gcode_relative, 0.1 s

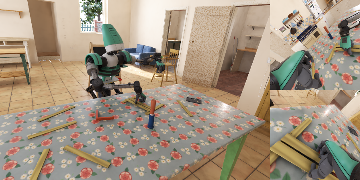R 546 -39 768, -5 -17 -99, -2 99 -16, 25, tips 16 19 106, 17 75 108, 6 44 74, -10 40 66, -22 39 59. L 550 241 1008, 21 -15 -97, -79 55 -26, 24, tips 17 -19 106, 17 -74 107, 6 -43 74, -10 -40 66, -21 -39 59. Base. Camera 1353 -1014 1424, -61 69 -38, 73 68 6

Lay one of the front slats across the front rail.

T1 G91 G1 X-0.5 Y-0.9 Z0.0 A0.0 B0.0 C0.0 S24.7
T2 G91 G1 X0.0 Y0.0 Z0.0 A0.0 B0.0 C0.0 S24.1
